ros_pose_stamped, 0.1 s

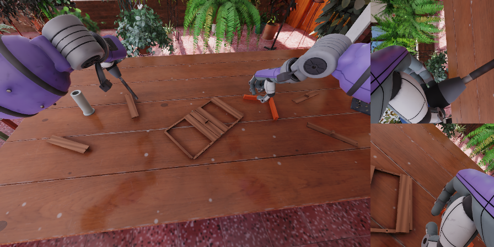R 571 -297 133, 0 0 -100, 98 21 0, 5, tips 17 33 107, 18 61 108, 7 44 74, -10 40 66. L 660 206 238, 53 57 -62, -76 65 -6, 31, tips 16 -26 124, 21 -72 125, 4 -72 125, -12 -72 122. Base. Head -5 50. Camera 183 -6 478, 64 -5 -77, -8 -100 0
right_pose: {position: {x: 0.5715, y: -0.2968, z: 0.1332}, orientation: {x: 0.628, y: 0.778, z: 0.001, w: 0.001}}
right_gripper: {position: 0.0049}
right_thumb: {thumb_x: 0.0172, thumb_y: 0.0327, thumb_z: 0.1065}
right_index: {index_x: 0.0182, index_y: 0.0612, index_z: 0.1083}
right_middle: {middle_x: 0.0067, middle_y: 0.0440, middle_z: 0.0739}
right_ring: {ring_x: -0.0099, ring_y: 0.0402, ring_z: 0.0661}
left_pose: {position: {x: 0.6601, y: 0.2056, z: 0.2383}, orientation: {x: -0.388, y: 0.813, z: 0.158, w: 0.403}}
left_gripper: {position: 0.0309}
left_thumb: {thumb_x: 0.0156, thumb_y: -0.0258, thumb_z: 0.1240}
left_index: {index_x: 0.0208, index_y: -0.0716, index_z: 0.1254}
left_middle: {middle_x: 0.0037, middle_y: -0.0718, middle_z: 0.1250}
left_ring: {ring_x: -0.0121, ring_y: -0.0718, ring_z: 0.1218}
base: {forward: 0.0000, left: 0.0000, turn_left: 0.000}
head: {pan: -0.084, tilt: 0.873}

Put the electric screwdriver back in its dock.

right_pose: {position: {x: 0.5713, y: -0.2969, z: 0.1334}, orientation: {x: 0.628, y: 0.778, z: 0.001, w: 0.001}}
right_gripper: {position: 0.0045}
right_thumb: {thumb_x: 0.0173, thumb_y: 0.0330, thumb_z: 0.1069}
right_index: {index_x: 0.0181, index_y: 0.0612, index_z: 0.1082}
right_middle: {middle_x: 0.0066, middle_y: 0.0440, middle_z: 0.0741}
right_ring: {ring_x: -0.0099, ring_y: 0.0403, ring_z: 0.0656}
left_pose: {position: {x: 0.6659, y: 0.2513, z: 0.2494}, orientation: {x: -0.359, y: 0.788, z: 0.185, w: 0.465}}
left_gripper: {position: 0.0156}
left_thumb: {thumb_x: 0.0167, thumb_y: -0.0521, thumb_z: 0.1149}
left_index: {index_x: 0.0202, index_y: -0.0555, index_z: 0.1210}
left_middle: {middle_x: 0.0040, middle_y: -0.0646, middle_z: 0.1229}
left_ring: {ring_x: -0.0118, ring_y: -0.0682, ring_z: 0.1210}
base: {forward: 0.0001, left: -0.0002, turn_left: 0.000}
head: {pan: -0.086, tilt: 0.872}
